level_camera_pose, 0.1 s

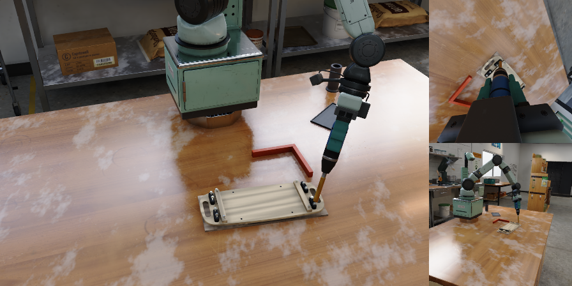R 284 610 826, -24 91 -33, -29 -39 -87, 36. Camera 1541, 0 59 81, 100 0 0
R571652457476591467471461413036

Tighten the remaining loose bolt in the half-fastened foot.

R570649455480594472469467411027
